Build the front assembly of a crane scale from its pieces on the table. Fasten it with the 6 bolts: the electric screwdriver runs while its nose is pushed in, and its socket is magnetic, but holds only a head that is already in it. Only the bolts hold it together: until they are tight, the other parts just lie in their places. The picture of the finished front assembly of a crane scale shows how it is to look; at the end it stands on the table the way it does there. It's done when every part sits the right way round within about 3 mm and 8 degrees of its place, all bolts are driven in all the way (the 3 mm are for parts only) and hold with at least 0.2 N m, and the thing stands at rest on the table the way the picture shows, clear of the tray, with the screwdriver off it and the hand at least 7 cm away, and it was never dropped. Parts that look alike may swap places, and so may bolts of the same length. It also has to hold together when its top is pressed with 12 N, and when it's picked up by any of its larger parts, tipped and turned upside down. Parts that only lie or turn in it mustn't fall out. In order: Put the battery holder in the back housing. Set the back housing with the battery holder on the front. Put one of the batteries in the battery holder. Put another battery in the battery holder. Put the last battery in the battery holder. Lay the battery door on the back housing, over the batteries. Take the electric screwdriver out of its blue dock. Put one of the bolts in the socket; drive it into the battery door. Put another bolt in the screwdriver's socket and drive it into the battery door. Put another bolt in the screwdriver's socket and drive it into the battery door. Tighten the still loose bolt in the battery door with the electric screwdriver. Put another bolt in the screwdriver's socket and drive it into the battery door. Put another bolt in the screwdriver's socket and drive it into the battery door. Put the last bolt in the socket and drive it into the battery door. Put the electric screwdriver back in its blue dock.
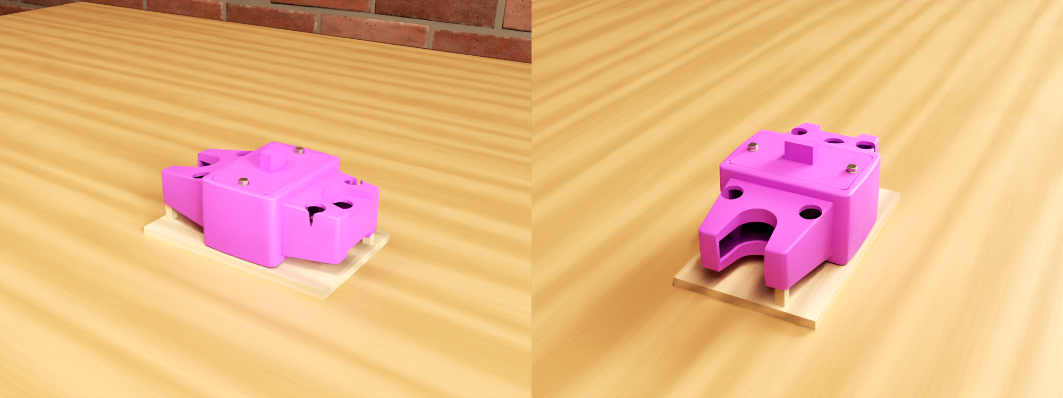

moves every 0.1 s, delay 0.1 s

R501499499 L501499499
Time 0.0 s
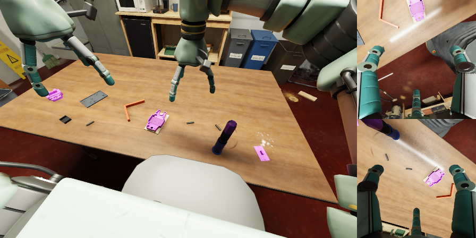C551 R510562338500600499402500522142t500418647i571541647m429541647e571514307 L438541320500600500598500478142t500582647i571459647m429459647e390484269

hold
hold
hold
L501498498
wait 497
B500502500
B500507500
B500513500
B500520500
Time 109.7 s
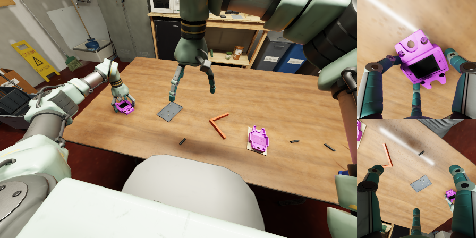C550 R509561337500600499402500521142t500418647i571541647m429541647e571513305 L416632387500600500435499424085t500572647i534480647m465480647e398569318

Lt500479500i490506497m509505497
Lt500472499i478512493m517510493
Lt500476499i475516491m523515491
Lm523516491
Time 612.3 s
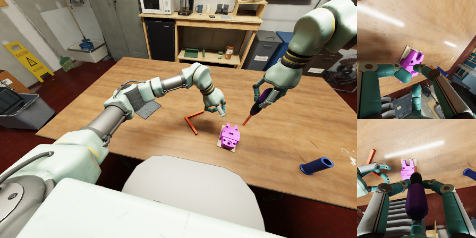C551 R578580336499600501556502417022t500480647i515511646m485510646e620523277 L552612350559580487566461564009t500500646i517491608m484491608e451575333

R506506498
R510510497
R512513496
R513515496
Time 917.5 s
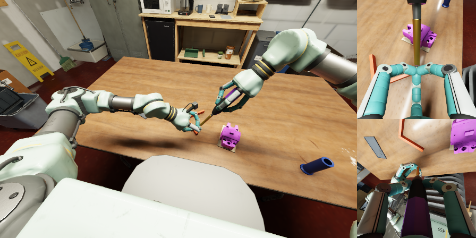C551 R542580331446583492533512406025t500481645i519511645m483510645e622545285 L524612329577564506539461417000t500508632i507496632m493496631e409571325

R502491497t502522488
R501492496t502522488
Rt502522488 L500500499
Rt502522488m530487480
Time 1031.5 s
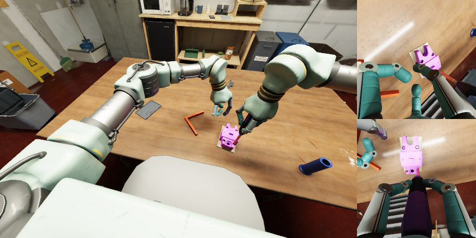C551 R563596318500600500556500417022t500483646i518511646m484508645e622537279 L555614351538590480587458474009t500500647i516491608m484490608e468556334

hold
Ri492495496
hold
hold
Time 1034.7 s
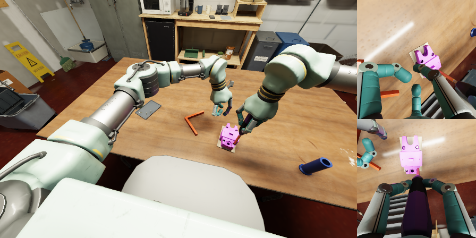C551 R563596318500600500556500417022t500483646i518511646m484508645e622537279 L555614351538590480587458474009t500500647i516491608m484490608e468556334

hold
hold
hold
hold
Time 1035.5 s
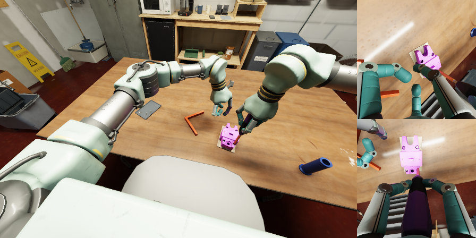C551 R563596318500600500556500417022t500483646i518511646m484508645e622537279 L555614351538590480587458474009t500500647i516491608m484490608e468556334

R500496499
R501491498
R506489494
R512490489m507498498
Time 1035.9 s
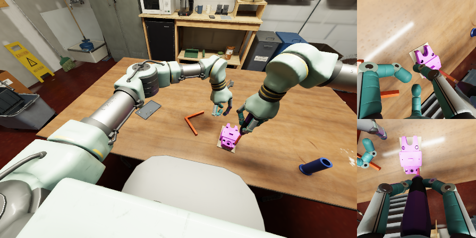C551 R564594318500600500556500417022t500483646i518510646m484508645e622537279 L555614351538590480587458474009t500500647i516491608m484490608e468556334

R517496484
R519502483 L499498498
R514511486
R507521492
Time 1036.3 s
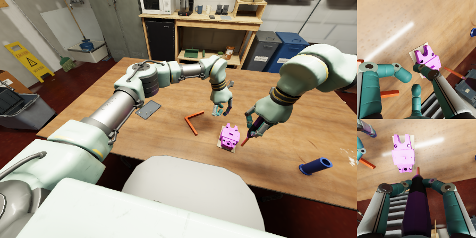C551 R570594313500600500556500417022t500483646i518511646m484508646e626536273 L555614351538590480587458474009t500500647i516491608m484490608e468556334

R501526497m506497497
R499524499
R499516499
R499507499
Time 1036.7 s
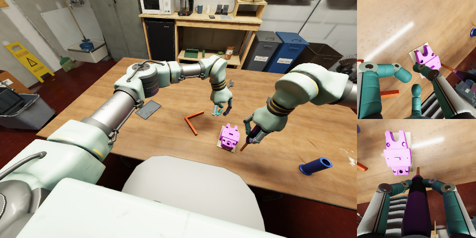C551 R571604312500600500556500417022t500483646i518511646m484508646e628542271 L555614351538590480587458474009t500500647i516491608m484490608e468556334

hold
Rm507498497
hold
hold
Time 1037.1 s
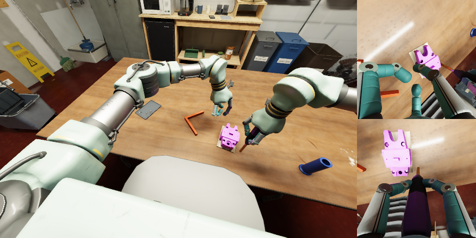C551 R571605312500600500556500417022t500483646i518511646m484508646e629543271 L555614351538590480587458474009t500500647i516491608m484490608e468556334

Ri492496497
hold
hold
R499499499
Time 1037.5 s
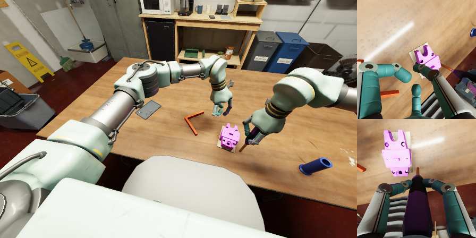C551 R571605312500600500556500417022t500483646i519511646m484509646e629543271 L555614351538590480587458474009t500500647i516491608m484490608e468556334

R499501500m507497496
R499503500
R499504500
R498504500m506497497
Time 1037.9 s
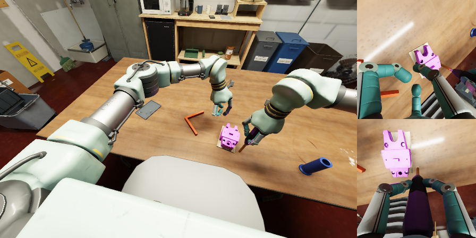C551 R571607312500600500556500417022t500483646i519511646m484509646e629544271 L555614351538590480587458474009t500500647i516491608m484490608e468556334

R499496499
hold
hold
hold
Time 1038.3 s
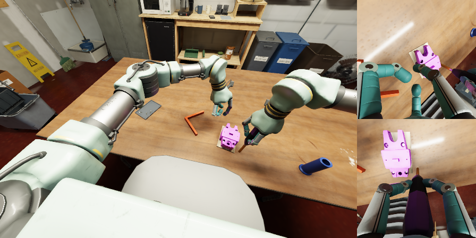C551 R572607312500600500556500417022t500483646i519511646m484509646e629544271 L555614351538590480587458474009t500500647i516491608m484490608e468556334

hold
hold
hold
hold
hold
Ri491495496
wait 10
R498498499i490495495m508496496
Rt499510496i485491492m513493493
R498500499t500511495i484491491m514493492
Rt500504498i493496497m506497497
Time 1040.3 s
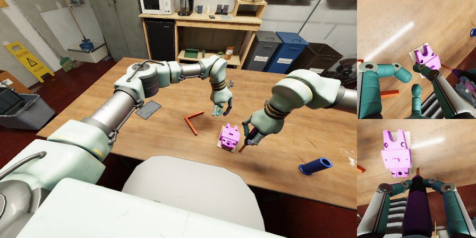C551 R571607312500600500556500417021t500483646i518511646m484508646e628544271 L555614351538590480587458474009t500500647i516491608m484490608e468556334

Rt500499500i501500500m499500500
Rt500497500i502501500m498501500
Rt500497500i503502500m497502500
Rt500496500i504502500m496503500
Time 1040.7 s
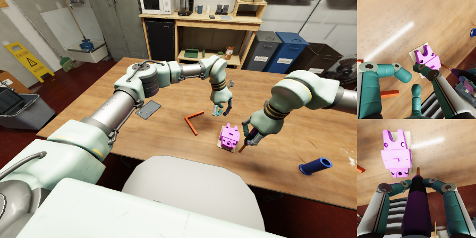C551 R571607312500600500556500417024t500481646i520511646m483509646e628544271 L555614351538590480587458474009t500500647i516491608m484490608e468556334

hold
Rt500496500i501501500
Rt500496500m498502500
R501499499
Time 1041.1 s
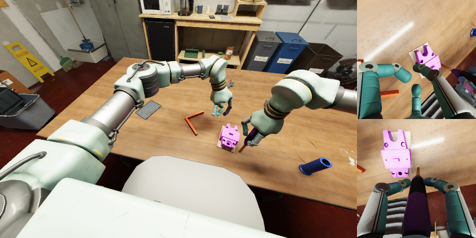C551 R571607312500600500556500417033t500477646i523513646m479511646e629544271 L555614351538590480587458474009t500500647i516491608m484490608e468556334

R502499498t500500501i498499501m500501501
R502500498t500503500i497498499m503499500
R500502498t500508497i491494496m510495496
R499504499t500499500i500499500m501500500
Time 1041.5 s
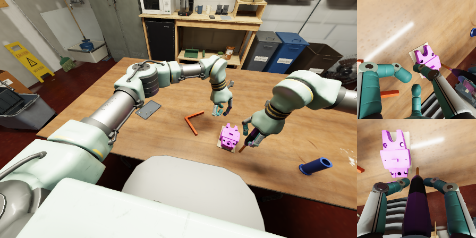C551 R572607312500600500556500417034t500476647i522513647m479512646e629544271 L555614351538590480587458474009t500500647i516491608m484490608e468556334

R499505499t500498501m499501501
R499505500t500497501i501501501
R499505500m498501501
Rm499500500
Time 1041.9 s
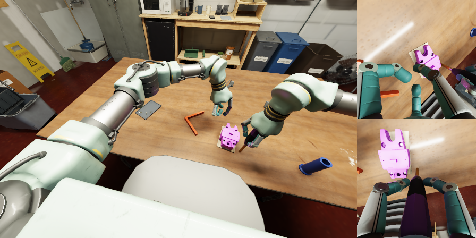C551 R572609312500600500556500417033t500475647i522512647m479512647e629545271 L555614351538590480587458474009t500500647i516491608m484490608e468556334

hold
Rt500503500i498499500m503499500
Rt500505500i495498500m505498500
Rt500505500
Rt500501499i498499499m502499499
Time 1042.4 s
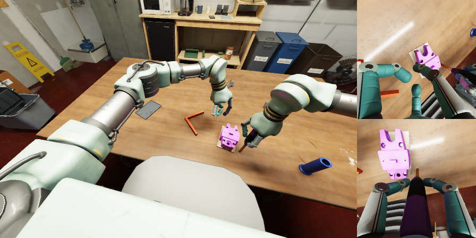C551 R572610312500600500556500417031t500477647i521512647m480512647e629546271 L555614351538590480587458474009t500500647i516491608m484490608e468556334

Rt500507497i491494495m509495495
Rt500512494i484490491m516491491
Rt500515493i480489489m520489489
hold
Ri481489490
hold
hold
R499500499
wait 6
R499499499t500519491i476486485m524487486
R499497498t500527485i466480475m533482476
R499492498t500527484i466480474m534482475
R499483498
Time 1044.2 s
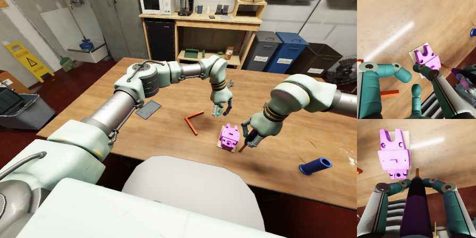C551 R572609312500600500556500417026t500479646i519511646m482510646e629546271 L555614351538590480587458474009t500500647i516491608m484490608e468556334

R498473499
R496462501
R493458503
R489456506
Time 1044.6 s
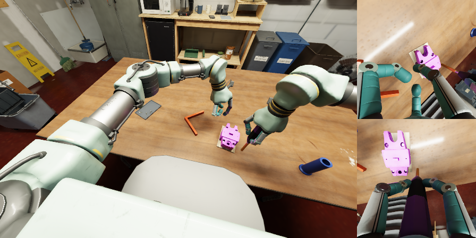C551 R572602311500600500556500417026t500480646i519511646m482510646e629541270 L555614350538590480587458474009t500500647i516491608m484490608e468556334

R486461508
R486468508
R488477505
R493487502
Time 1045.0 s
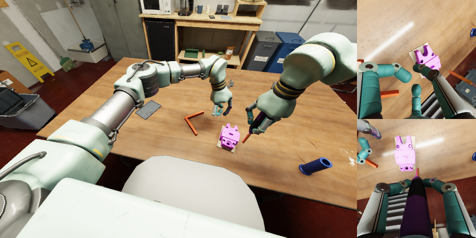C551 R568588315500600500556500417026t500480646i519511646m482510646e625533274 L555614351538590480587458474009t500500647i516491608m484490608e468556334

R497494500
hold
hold
hold
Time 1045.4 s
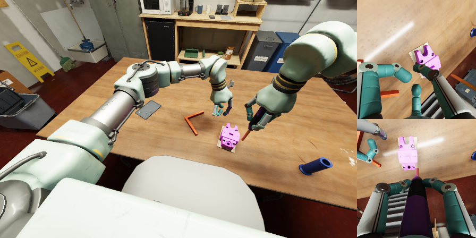C551 R567585315500600500556500417026t500480646i519511646m482510646e624531275 L556614350538590480587458474009t500500647i516491608m484490608e468556334

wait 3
Rm534483475
hold
hold
Ri465480474
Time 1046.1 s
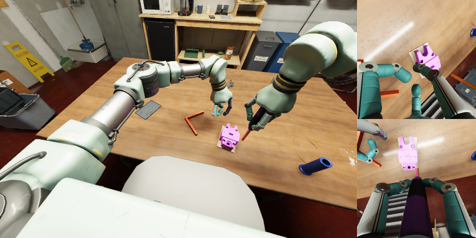C551 R567585315500600500556500417026t500480646i519511646m482510646e624531275 L555614351538590480587458474009t500500647i516491608m484490608e468556334

hold
hold
hold
hold
hold
hold
hold
hold
hold
hold
Rt500526485
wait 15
Ri465481473
hold
hold
hold
hold
hold
Rt501526485m534484475
Rt501526485
Rt501526485
Rt501526485
Rt501526485
Rt501526485
Rt501526485m534483476
Rt501526485
Rt501526485
Rt501526485
Rt501526485
Rt501526485
Rt501526485
Rt501526485
Rt501526485
Rt501526485
Rt501526485
Rt501526485
Rt501526485
Rt501526485
Rt501526485
Rt501526485
Rt501526485i464480472
Rt501526485
Rt501526485
Rt501526485
Rt501526485
Rt501526485
Rt501526485
Rt501526485
Rt501526485
Rt501526485
Rt501526485
Rt501526485
Rt501526485
Rt501526485
Rt501526486m534484476
Rt501526486
Rt501526486
Rt501526486
Rt501526486i464481473
Rt501526485
Rt501525485
Rt501525486
Rt501525486
Rt501525486
Rt501525485i464480472
Rt501525485
Rt501525486
Rt501525486i465481473
Rt501525486
Rt501525486
Rt501525485i464480472
Rt501525485
Rt501525485m533484476
Rt501525486i465481473
Rt501525486
Rt501525485i464480472
Rt501525486
Rt501525485
Rt501525486
Rt501525486
Rt501525486
Rt501525486
Rt501525486
Rt501525486
Rt501525486
Rt501525486
Rt501525486
Rt501525486
Rt501525486
Rt501525486
R499497500t501525486 L499499498500498500500
R500496503t501525486 L499499498499496499500
R502494510t501525486 L497500497496489498500
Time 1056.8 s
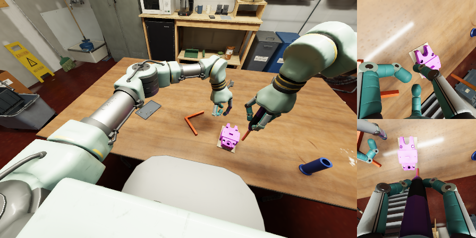C551 R567585315500600500556500417026t500480646i519511646m482511646e624531275 L555614350538590481587458475009t500500647i516491608m484490608e468556334

R503493519t501525486 L494501496493482497500
R505493529501500501500t501525486 L492502494490475497500
R507495536t501525486i464481473 L492502492487471496500
R509498535501500501500t501525486 L492503491486469495500
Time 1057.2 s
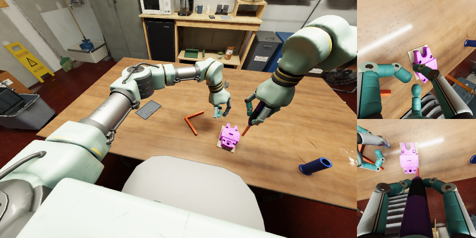C551 R568584322499600500556500417026t500480646i519511646m482511646e622530277 L554615350544588482589454496009t500500647i516491608m484490608e462559335

R508501530501500501500t501525486 L494504491485469495500
R505505520t501525486i464480472m533484477 L498504492486473496500
R502508511t501525486 L504504492489479496500
R500509504t501525486 L508505494493487497500
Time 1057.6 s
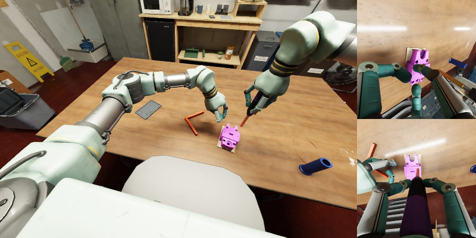C551 R571585334498600501555502417026t500480646i519511646m482511646e619531280 L553616347556582486579452538009t500500647i516491608m484490608e453566335

R500508501t501525486 L509505496
R499504500t501525486 L507503498
R499501499t501525486 L503501498500500500500
Rt501525486
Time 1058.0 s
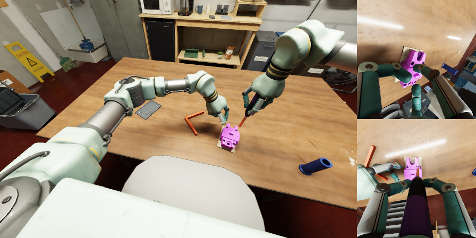C551 R572589335498600501556502417026t500480646i519511646m482511646e619533281 L557618346559580488573453549009t500500647i516491608m484490608e453569334

Rt501525486
Rt501525486 L498498499500500500500
Rt501525486
Rt501525486
Rt501525486
Rt501525486
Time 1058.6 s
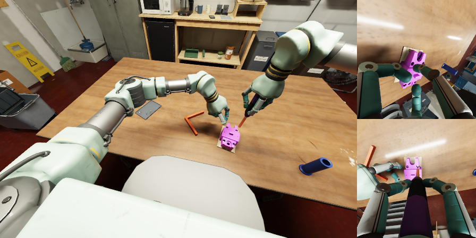C551 R572589335498600501556502417026t500480646i519511646m482511646e619533281 L557618345559580487573453550009t500500647i516491608m484490608e454570334

Rt501525486
Rt501525486
Rt501525486
Rt501525486
Rt501525486
Rt501525486m533485477
Rt501525486
Rt501525486
Rt501525486
Rt501525486
Rt501524486
Rt501524486
Rt501524486
Rt501525486
Rt501525486
Rt501524486
Rt501524486
Rt501524486
Rt501524486
Rt501524486
Rt501524486
Rt501524486
Rt501524486
Rt501524486
Rt501524486
Rt501524486
Rt501524486
Rt502524486
Rt502524486
Rt502524486
Rt502524486
Rt502524486
Rt502524486
Rt502524486
Rt502524487m533485478
Rt502524487
Rt502524487
Rt502524487
Rt502524487
Rt502524487
Rt502524487
Rt502524487
Rt502524487
Rt502524487
Rt502524487
Rt502524487
Rt502524487
Rt502524487
Rt502524487
Rt502524487
Rt502524487
Rt502524487
Rt502524487
Rt502524487
Rt502524487
Rt502524487
Rt502524487m532485478
Rt502524487
Rt502524487
Rt502524487
Rt502524487
Rt502524487
Rt502524487i464480471
Rt502524487
Rt502524487
R499498499t502524487
R498500499t502524487m532486478
R498502499t502524487
R499504499t502524487i464481472
R499504499t502524487
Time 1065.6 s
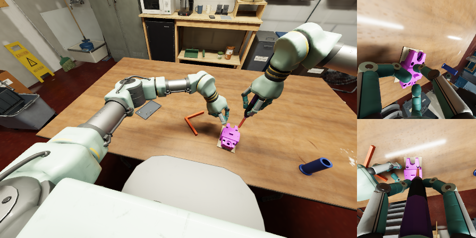C551 R572590335498600501556502417026t500480646i519511646m482511646e619534281 L557618345559580487573453550009t500500647i516491608m484490608e454569334

R499504500t502524487
R499503500t502524487i464480471
R499503500t502524487
R499503499t502524487
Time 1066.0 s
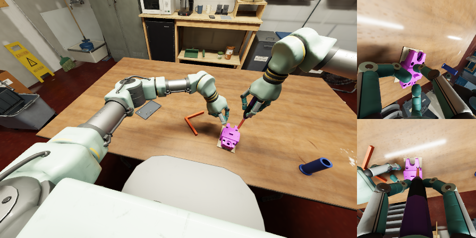C551 R572592335498600501556502417026t500480646i519511646m482511646e619535281 L557618345559580487573453550009t500500647i516491608m484490608e454569334

R500504499t502524487i464480472
R500504499t502524487
R499504499t502524487
R498503499t502524487
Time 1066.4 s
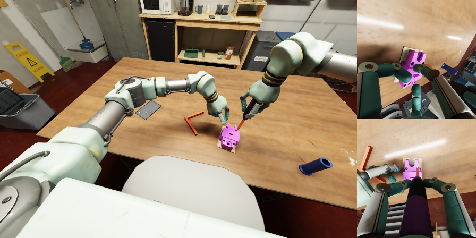C551 R572595336498600501555502417026t500480646i519511646m482511646e620537281 L557618345559580487573453550009t500500647i516491608m484490608e454569334

R498502499t502524487
R499502499t502524487
R499501499t502524487
R499501499t502524487
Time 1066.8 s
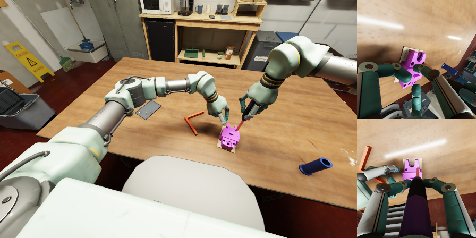C551 R572597336498600501556502417026t500480646i519511646m482511646e620538282 L557618345559580487573453550009t500500647i516491608m484490608e454569334

R499501500t502524487
R499502499t502524487
R499503499t502524487
R499503499t502524487
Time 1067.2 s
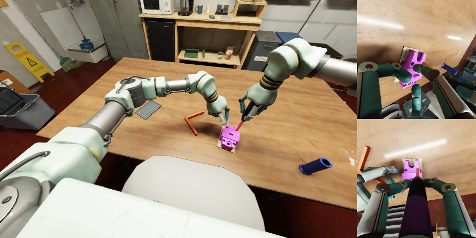C551 R572598336498600501556502417026t500480646i519511646m482511646e620539282 L557618345559580487573453550009t500500647i516491608m484490608e454569334

R499497499t502524487
Rt502524487
Rt502524487
Rt502524487
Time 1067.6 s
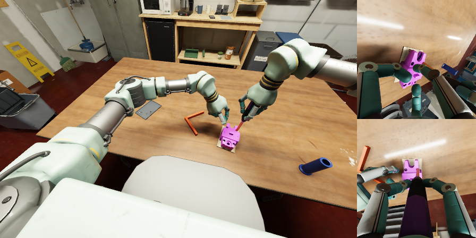C551 R572598336498600501555502417026t500480646i519511646m482511646e620539282 L557618346559580487573453550009t500500647i516491608m484490608e454570335

Rt502524487
Rt502524487
Rt502524487
Rt502524487
Rt502524487
Rt502523487m532486479
Rt502523487
Rt502524487
Rt502524487i464480471
Rt502524487
Rt502523487
Rt502523487i464481472
Rt502523487
Rt502523487i464480471
Rt502523487
Rt502523487
Rt502523487
Rt502523487
Rt502523487
Rt502523487
Rt502523487
Rt502523487
Rt502523487
Rt502523487
Rt502523487
Rt502523487
Rt502523487
Rt502523487
Rt502523487
Rt502523487
Rt502523487
Rt502523487
Rt502523487
Rt502523487
Rt502523487
Rt502523487
Rt502523487
Rt502523487
Rt502523487m532487479
Rt502523487
Rt502523487
Rt502523487
Rt502523487
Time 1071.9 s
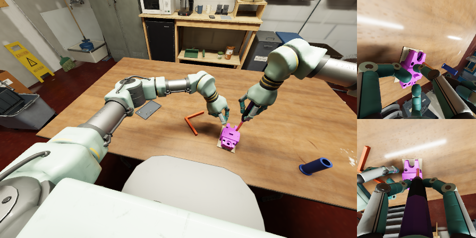C551 R572598336498600501556502417026t500480646i519511646m482511646e620539282 L557618345559580487573453550009t500500647i516491608m484490608e454569334

Rt502523487
Rt502523487
Rt502523487
Rt502523487
Rt502523487
Rt502523487
Rt502523487i464481471
Rt502523487
Rt502523487
Rt502523487
Rt502523487
Rt502523487
Rt502523487
Rt502523487
Rt502523487
Rt502523487
Rt502523487
Rt502523487
Rt502523487
Rt502523488
Rt502523488
Rt502523488
Rt502523487m531487479
Rt502523487
Rt502523487
Rt502523488
Rt502523488
Rt502523488
Rt502523488
Rt502523488m531487480
Rt502523488
Rt502523488
Rt502523488
Rt502523488
Rt502523488
Rt502523488
Rt502523488
Rt502523488
Rt502523488
Rt502523488
Rt502523488
Rt502523488
Rt502523488
Rt502523488
Rt502523488
Rt502523488
Rt502523488
Rt502523488
Rt502523488
Rt502523488
Rt502523488
Rt502523488
Rt502523488
Rt502523488
Rt502523488
Rt502523488
Rt502523488
Rt502523488
Rt502523488
Rt502523488
Rt502523488
Rt502523488
Rt502523488
Rt502523488
Rt502523488
Rt502523488
Rt502523488
Rt502523488
Rt502523488
Rt502523488
Rt502523488
Rt502523488
Rt502523488
Rt502523488
Rt502523488
Rt502523488
Rt502523488
Rt502523488
Rt502523488
Rt502523488
Rt502523488
R498498499t502523488
R498499498t502523488
Rt502523488
R498499498t502523488
Rt502523488
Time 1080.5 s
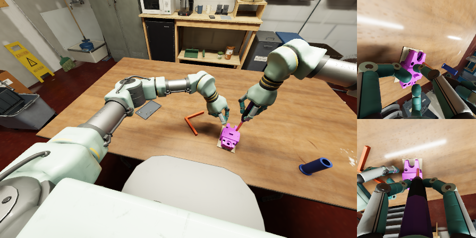C551 R572598336498600501556502417026t500480646i519511646m482511646e620539282 L557618345559580487573453550009t500500647i516491608m484490608e454570334

Rt502523488
R498497499t502523488
Rt502523488
R498498498t502523488
Rt502523488
R499499499t502523488
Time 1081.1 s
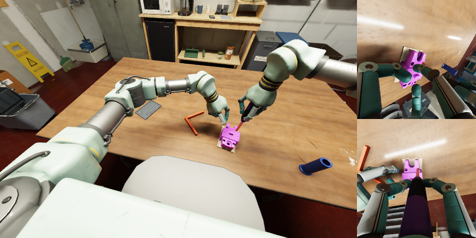C551 R572599335498600501556502417026t500480646i519511646m482511646e620539282 L557618345559580487573453550009t500500647i516491608m484490608e454569334

Rt502523488
Rt502523488
R499498499t502523488
Rt502523488
Rt502523488
Rt502523488
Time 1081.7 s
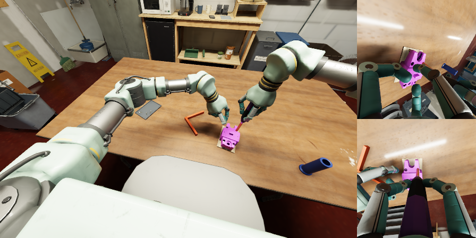C551 R572599335498600501556502417026t500480646i519511646m482511646e620539282 L557618345559580487573453550009t500500647i516491608m484490608e454569334

Rt502523487
Rt502523488
Rt502523488
Rt502523488
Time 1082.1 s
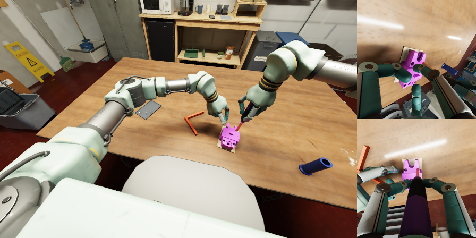C551 R572599335498600501556502417026t500480646i519511646m482511646e620539282 L557618345559580487573453550009t500500647i516491608m484490608e454569334

Rt502523488
Rt502523488
Rt502523488
Rt502523488
Rt502523488
Rt502523488
Rt502523488
Rt502523488
Rt502523488
Rt502523488
Rt502523488i464480471
Rt502523488
Rt502523487
Rt502523487
Rt502523487
Rt502523488
Rt502523488
Rt502523488
Rt502523487
Rt502523487
Rt502523488
Rt502523488
Rt502523488
Rt502523488
Rt502523487
Rt502523487
Rt502523487
Rt502523488
Rt502523488
Rt502523488
Rt502523488
Rt502523488
Rt502523487
Rt502523487
Rt502523488
Rt502523488
Rt502523488
Rt502523488
Rt502523487
Rt502523487
Rt502523488
Rt502523488
Rt502523488m531488480
Rt502523488
Rt502523487i464481471
Rt502523487
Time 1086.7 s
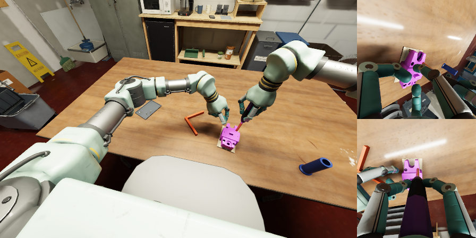C551 R572599335498600501556502417026t500480646i519511646m482511646e620539282 L557618345559580487573453550009t500500647i516491608m484490608e454569334

Rt502523488
Rt502523488
Rt502523488
Rt502523488
Rt502523488
Rt502523488
Rt502523488
Rt502523488
Rt502523488
Rt502523487
Rt502523487
Rt502523488
Rt502523488
Rt502523488
Rt502523488
Rt502523487
Rt502522488i465481473m530488481
R499501499t502520490i467482476m529490483
R499505500t502519490i468483477m528491484
R499510499t502518491i469483478m527491485
R499513499t502517492i470484479m526491486
